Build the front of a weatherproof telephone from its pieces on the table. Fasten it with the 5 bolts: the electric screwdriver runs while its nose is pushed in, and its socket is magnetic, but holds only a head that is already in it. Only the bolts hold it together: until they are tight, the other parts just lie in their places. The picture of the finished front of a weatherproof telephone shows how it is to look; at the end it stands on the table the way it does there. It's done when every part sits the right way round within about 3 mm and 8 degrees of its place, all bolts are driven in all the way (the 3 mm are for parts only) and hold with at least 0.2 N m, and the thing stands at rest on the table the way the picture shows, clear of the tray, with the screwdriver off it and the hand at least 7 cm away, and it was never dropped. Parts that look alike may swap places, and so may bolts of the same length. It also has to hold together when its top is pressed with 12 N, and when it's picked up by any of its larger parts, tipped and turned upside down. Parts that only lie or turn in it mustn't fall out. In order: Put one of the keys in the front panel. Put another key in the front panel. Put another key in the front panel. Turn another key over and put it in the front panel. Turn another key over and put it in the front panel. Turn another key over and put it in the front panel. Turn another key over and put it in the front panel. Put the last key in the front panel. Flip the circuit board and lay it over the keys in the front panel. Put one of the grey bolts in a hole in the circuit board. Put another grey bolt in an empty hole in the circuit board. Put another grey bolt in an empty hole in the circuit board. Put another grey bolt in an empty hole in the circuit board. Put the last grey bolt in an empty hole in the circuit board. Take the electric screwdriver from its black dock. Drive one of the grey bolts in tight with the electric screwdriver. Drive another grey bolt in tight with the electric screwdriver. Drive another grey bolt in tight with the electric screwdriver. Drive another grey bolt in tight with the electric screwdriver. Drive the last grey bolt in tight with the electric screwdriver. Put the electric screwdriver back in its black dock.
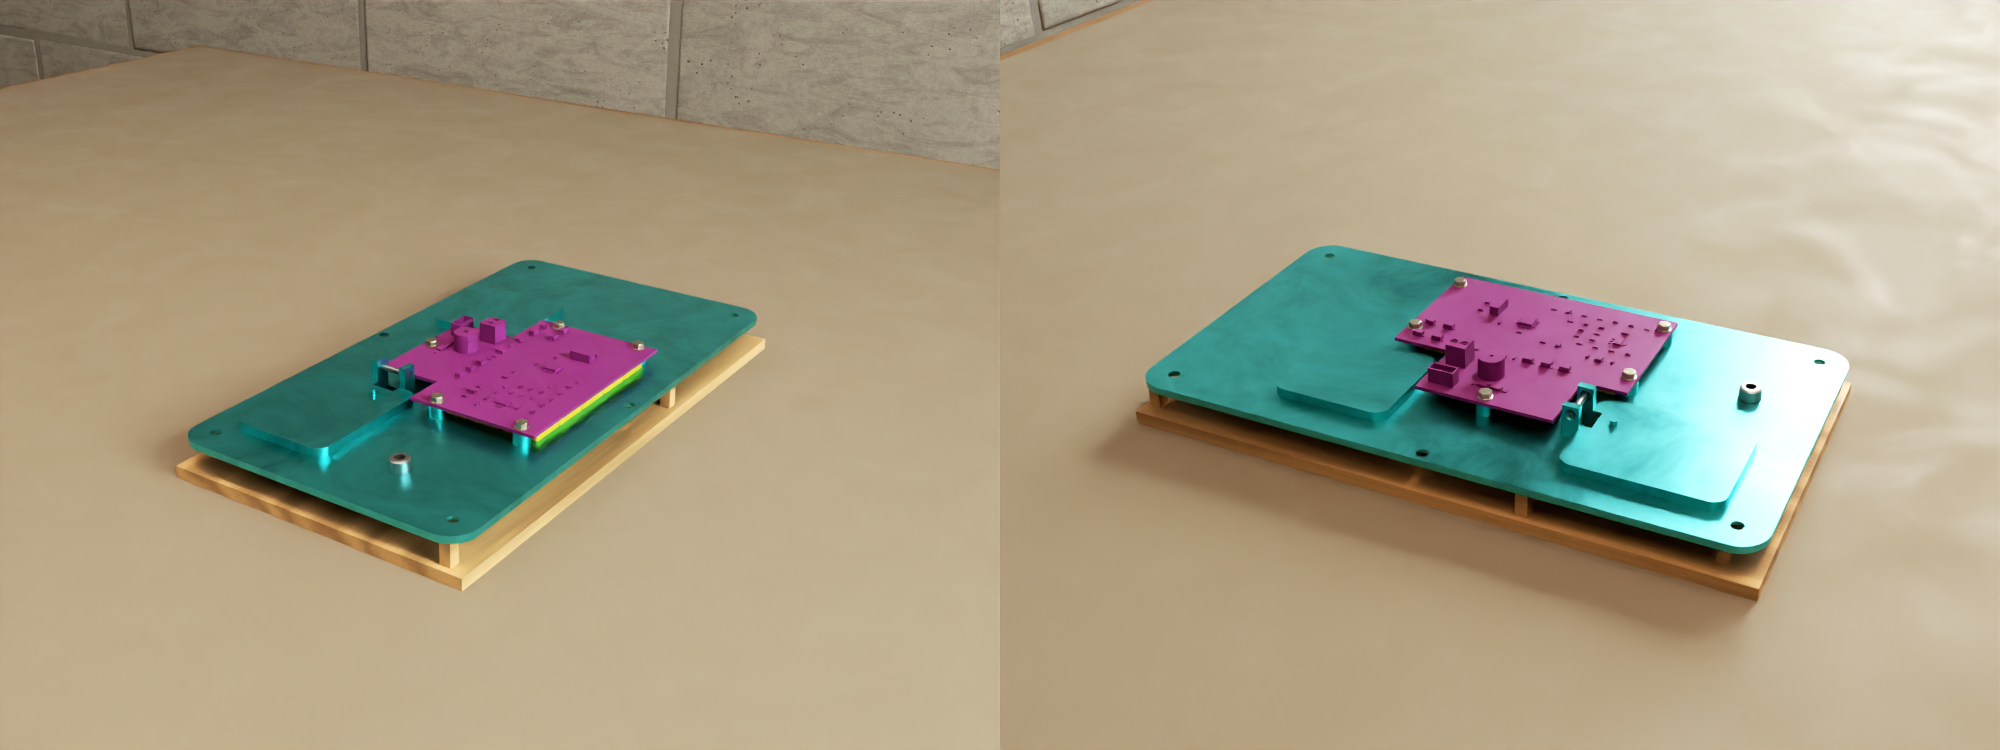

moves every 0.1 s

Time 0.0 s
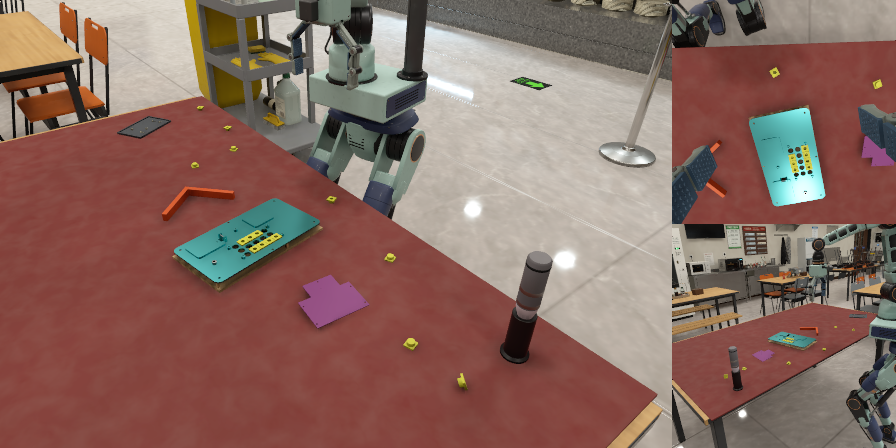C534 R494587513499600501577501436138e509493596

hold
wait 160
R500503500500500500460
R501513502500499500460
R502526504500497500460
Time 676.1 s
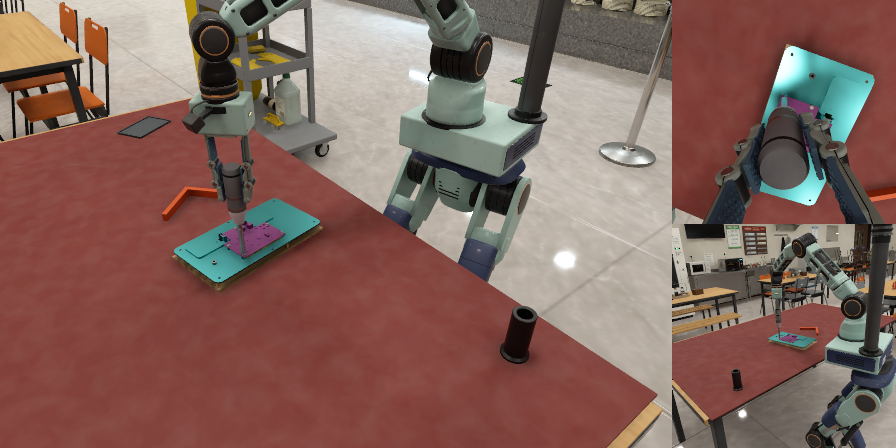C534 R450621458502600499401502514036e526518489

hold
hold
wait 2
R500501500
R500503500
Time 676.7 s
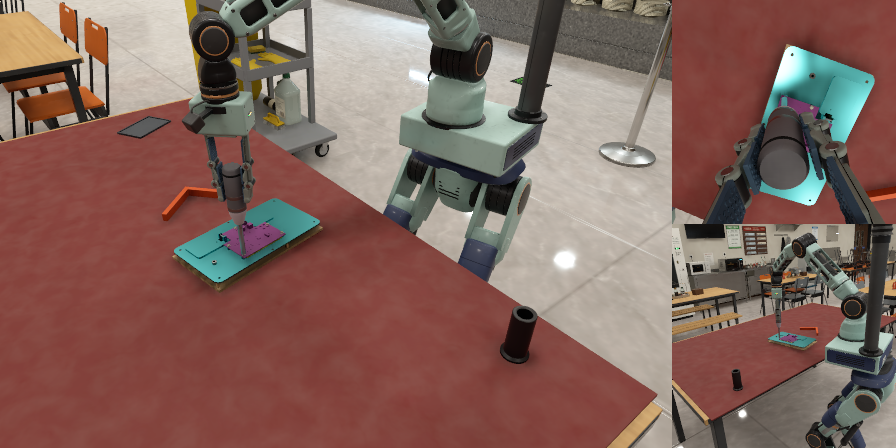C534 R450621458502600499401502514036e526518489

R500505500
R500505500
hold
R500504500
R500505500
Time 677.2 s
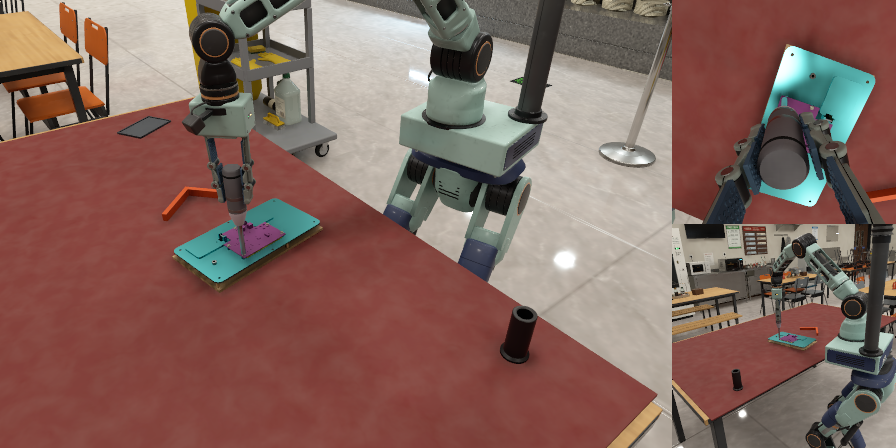C534 R450622458502600499401503514036e525518488

hold
hold
R501505500
hold
hold
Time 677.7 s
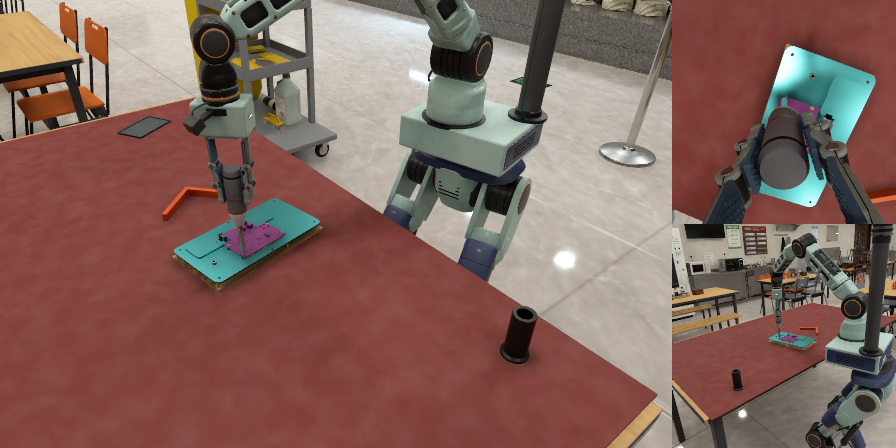C534 R450622458502600499401502515036e525518488

R500505500
hold
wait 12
R500501500
R500497500
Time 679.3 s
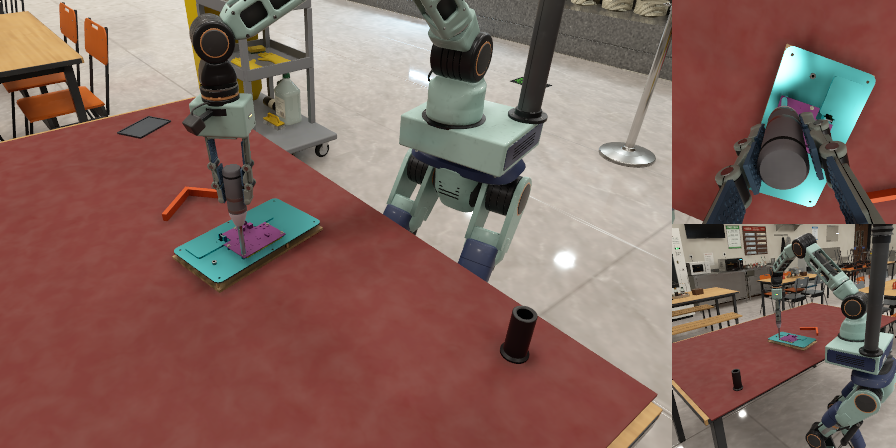C534 R450621458502600499401502514036e525518488

R500495501
R501492502
R501486503
R501486504
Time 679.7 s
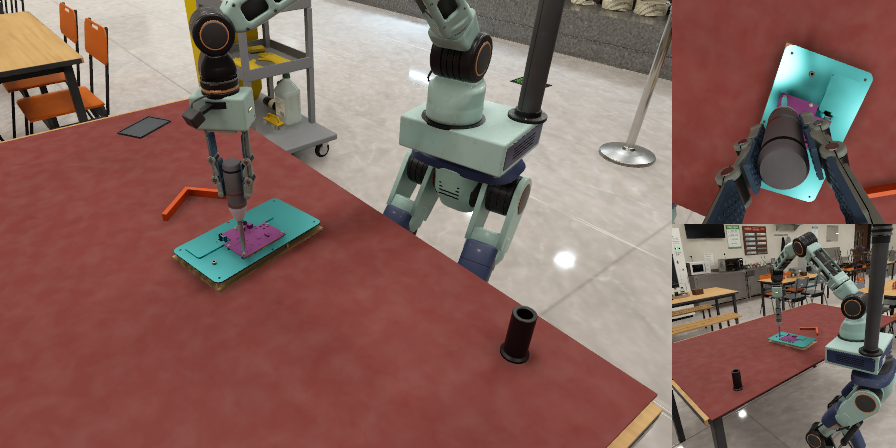C534 R450618459502600499401502514036e527516490

R501491503
R501497501
hold
hold
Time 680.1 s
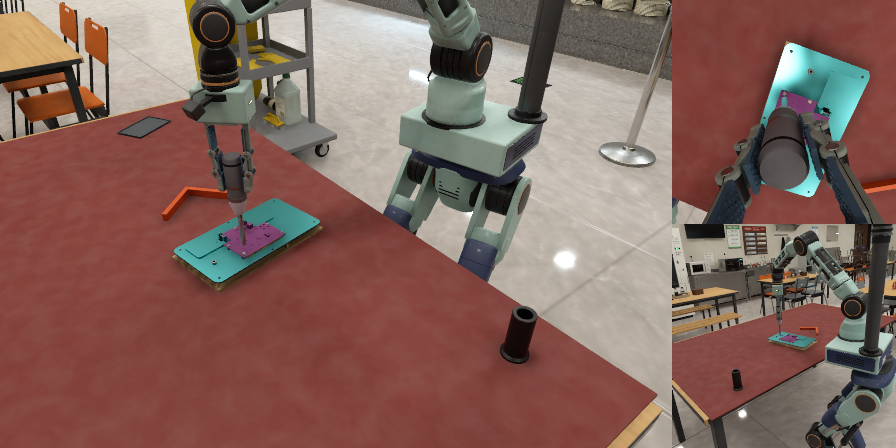C534 R450616460502600499401502515036e527515490

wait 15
R500498500
R500496500501500501500
R500496500
hold
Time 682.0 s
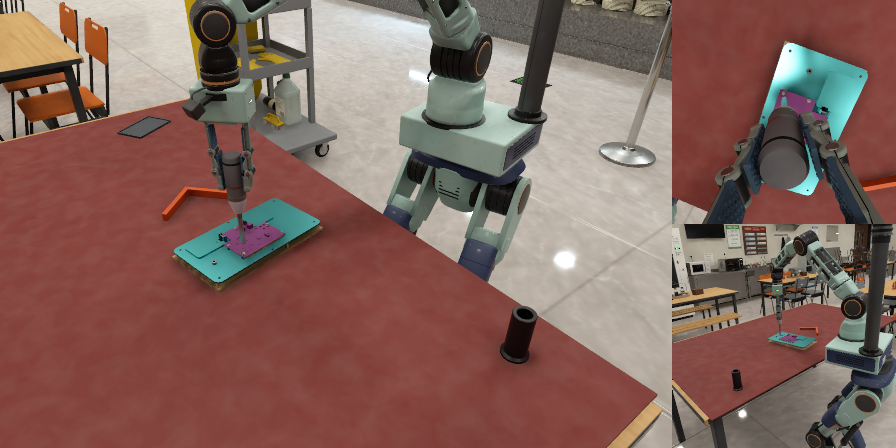C534 R450615460501600500401501515036e528515490

hold
hold
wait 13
R503498499501500502500
R508498497502500505500
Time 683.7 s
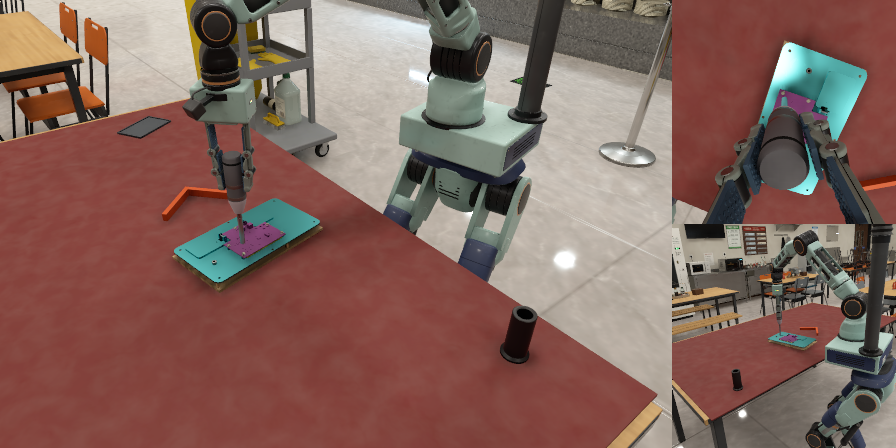C534 R450615460500600500401500514036e529515490

R512498495503500508500
R515498495504500510500
R517500494504500511500
R517501493505500511500
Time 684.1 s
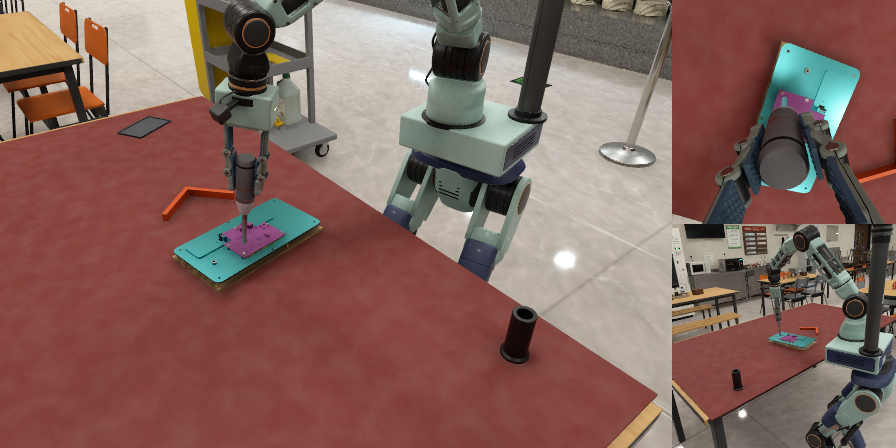C534 R457615457486599505402485514036e540510488

R515501493504500509500
R512502494503500507500
R507501497502500504500
hold
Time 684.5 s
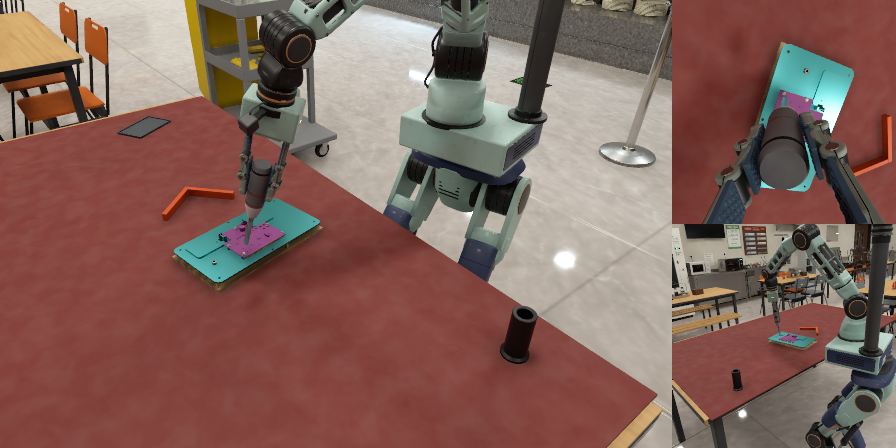C534 R462616455475596510404473513036e549509486

hold
hold
hold
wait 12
R500500500
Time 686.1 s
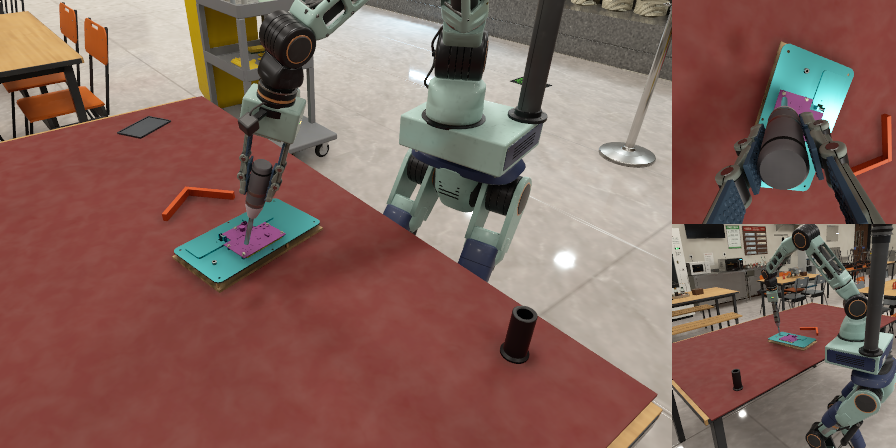C534 R462616455475596510404474513036e549509486

R499502500
R498503499
R498503499
R498504500
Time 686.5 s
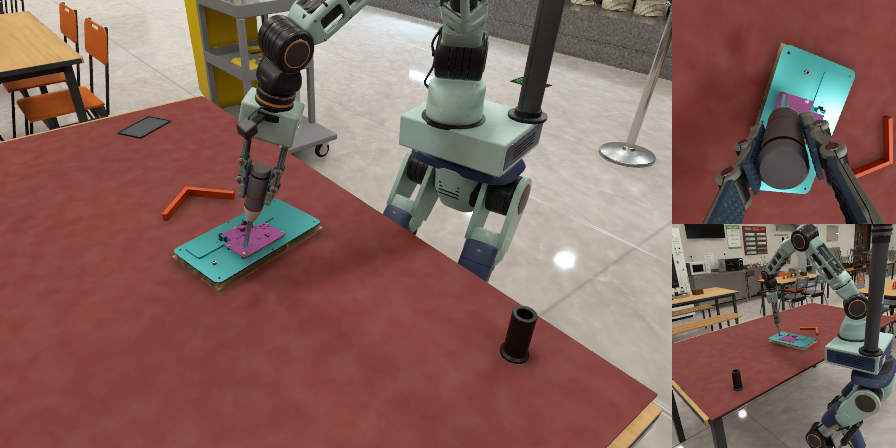C534 R461618454475596510404474513036e548510485

R498504500
R499504499
R499504498
R499503498
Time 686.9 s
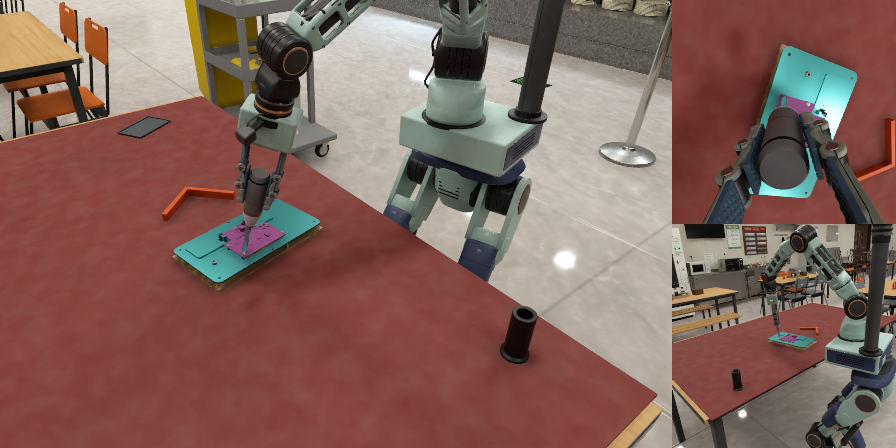C534 R460621454475596510404474513036e547511484

R499502499
R499502500
R500502501
R500502501
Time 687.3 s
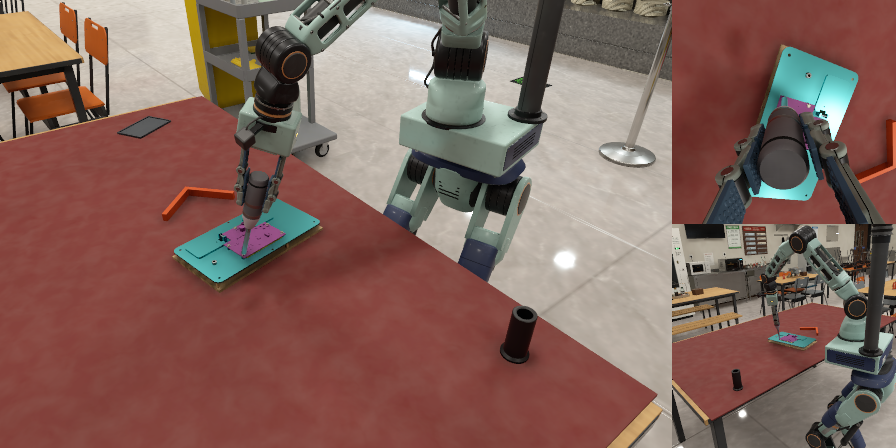C534 R460622454475596510404474513036e547512483

R499502501
R500499500
hold
hold
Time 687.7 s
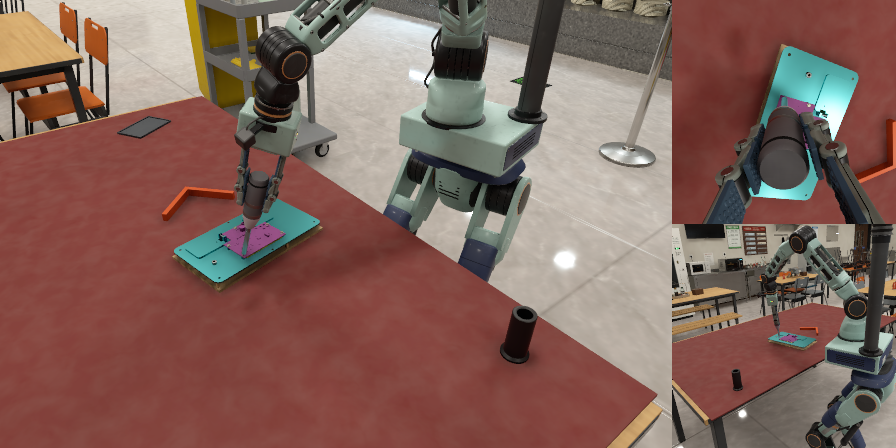C534 R460622454475596510404474513036e547512483

hold
hold
hold
hold
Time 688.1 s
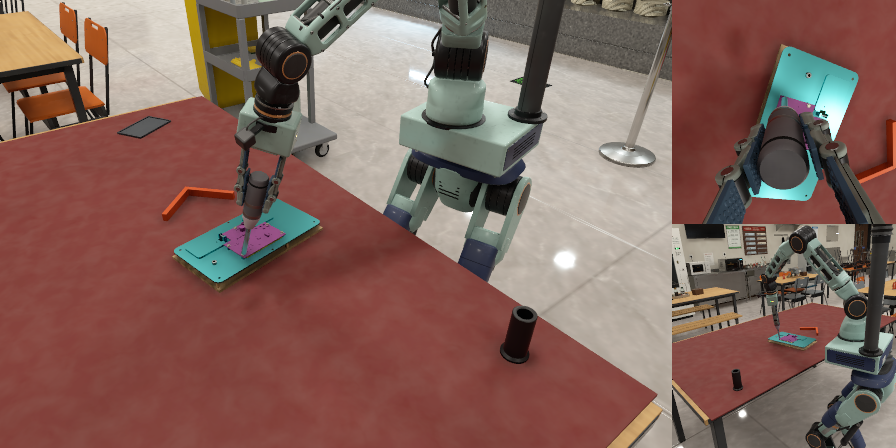C534 R460622454475596510404474513036e547512483

hold
hold
hold
hold
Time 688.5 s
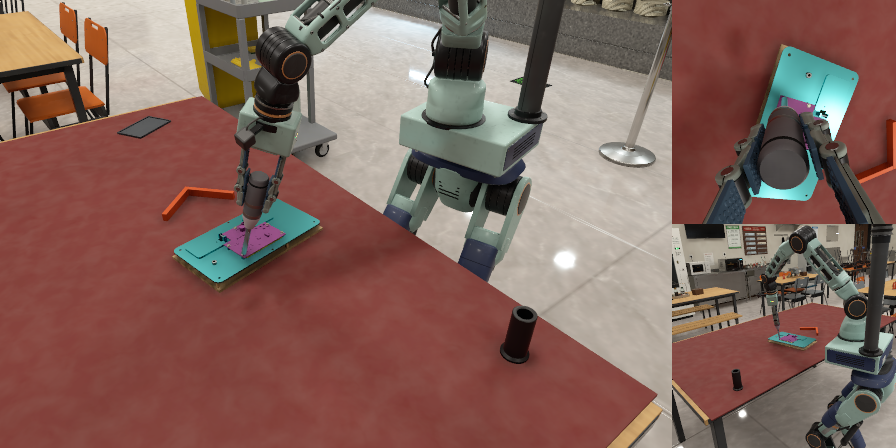C534 R460622454475596510404474513036e547512483

hold
R500499499
hold
hold
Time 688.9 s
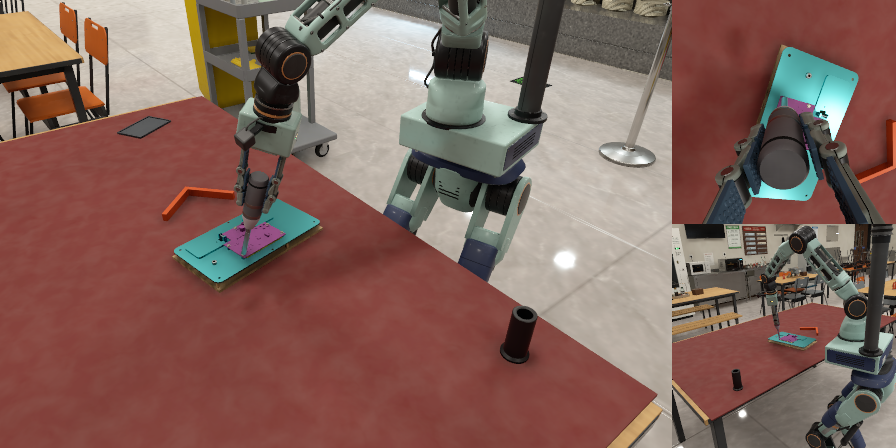C534 R460622454475596511404474513036e546512483

R501499500
hold
R501499501
hold
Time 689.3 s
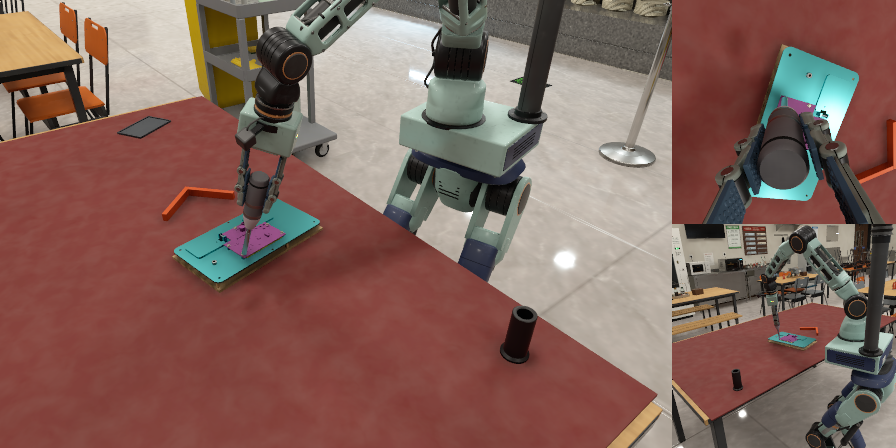C534 R460622454475596510404474513036e547512483

hold
R500499501
R499499501
hold
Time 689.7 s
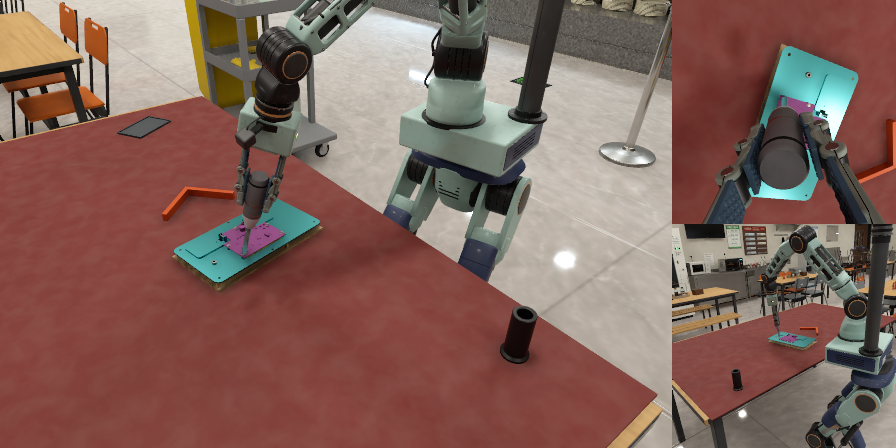C534 R460622454475596510404474513036e547512483

R499499500
R499500499
R500501499
R500502500
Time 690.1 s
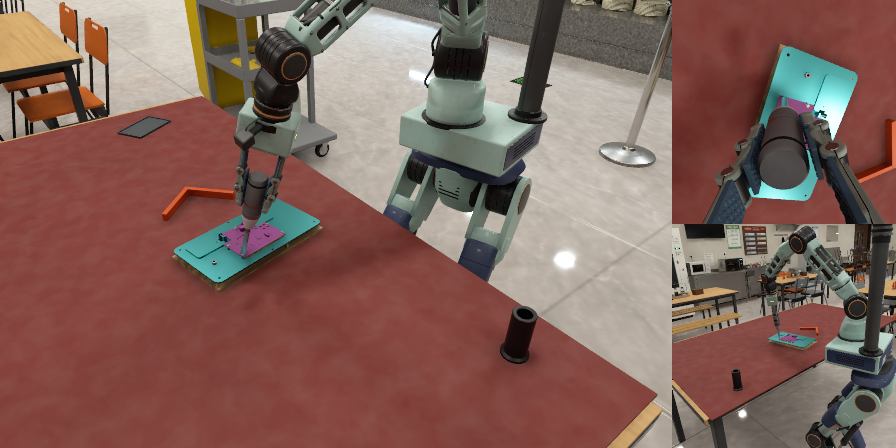C534 R460622454475596511405473513036e546512483

hold
R500499500500500500500
hold
hold
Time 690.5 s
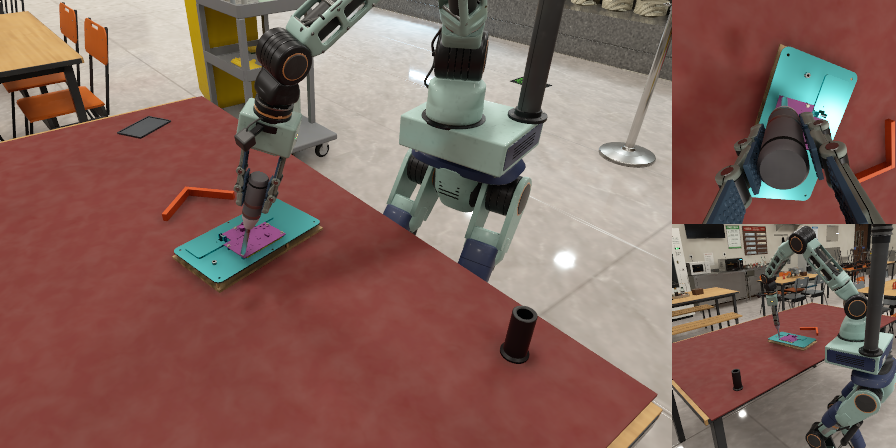C534 R460622454474596511405473513036e547512482

hold
hold
hold
hold
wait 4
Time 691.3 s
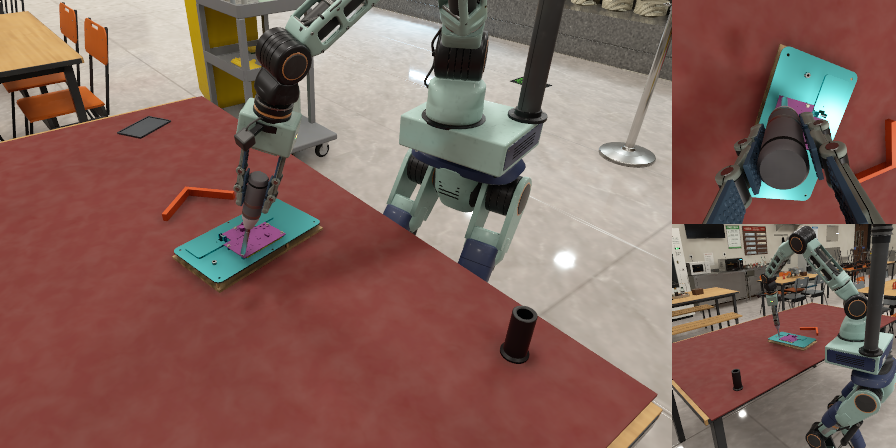C534 R460622454475596511405473513036e547512483

R498499501499500498500
R494498502498500495500
R490498504497500492500
R488497505496500491500
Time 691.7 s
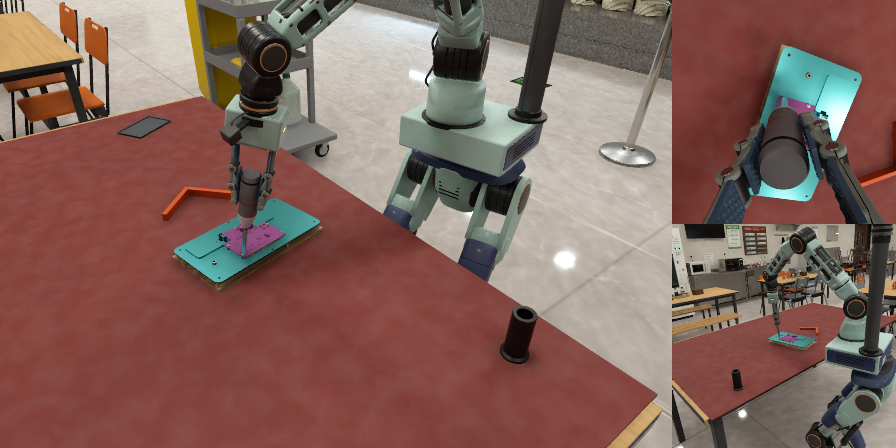C534 R456621455483598508403482514036e541513484

R488498505496500491500
R488499505496500490500
R488499505496500491500
R490500505496500493500
